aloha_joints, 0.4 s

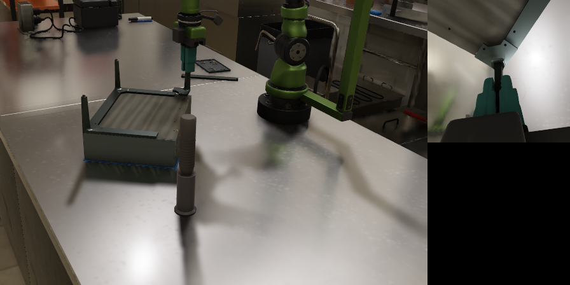R joints 15 3 0 119 -19 69 -39, 308 -84 168, 0 0 -100, 9 -100 0, 8. Camera 977 1098 604, -49 -75 -44, -85 52 5
[0.255, 0.045, -0.009, 2.075, -0.334, 1.205, -0.681, 0.09]

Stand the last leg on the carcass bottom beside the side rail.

[0.266, 0.022, -0.018, 2.106, -0.334, 1.195, -0.759, 0.00]
